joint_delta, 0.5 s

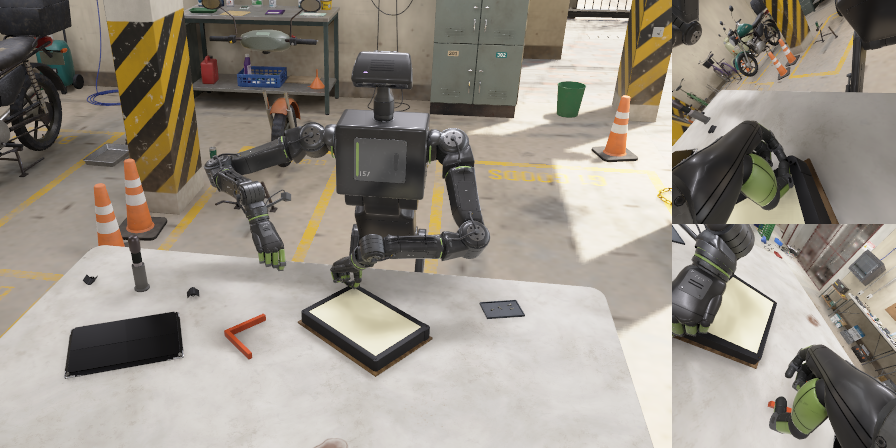R joints 38 69 -38 119 75 -62 1, 433 -259 154, 0 0 -100, 77 64 0, 17, tips 17 24 106, 17 70 108, 6 44 74, -10 40 66, -21 39 59. L joints 54 17 -75 93 88 -72 -57, 327 -62 38, -4 -2 -100, 56 83 -3, 0, tips 18 -41 106, 19 -54 108, 7 -45 63, -11 -43 56, -22 -42 51. Torso joints 400. Base. Camera 1970 216 1147, -87 -17 -47, -18 98 -1

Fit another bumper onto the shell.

R501498500500499499501499t500500500i500500500m500500500r500500500l500500499 L568445417531369435632506t500511502i499490500m500501504r500501502l501501501 B500500500
